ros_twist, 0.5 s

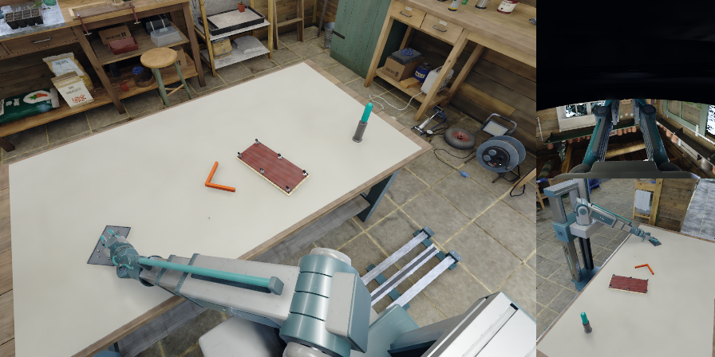R 666 398 34, 89 29 -34, -31 95 -1, 17. Base. Camera 18 130 902, 51 -33 -79, -54 -84 0

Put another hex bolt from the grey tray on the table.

twist: {linear: {x: -0.007, y: 0.001, z: -0.014}, angular: {x: 0.00, y: 0.00, z: 0.00}}
gripper: {position: 0.010}
cmd_vel: {linear: {x: 0.000, y: 0.000}, angular: {z: 0.000}}
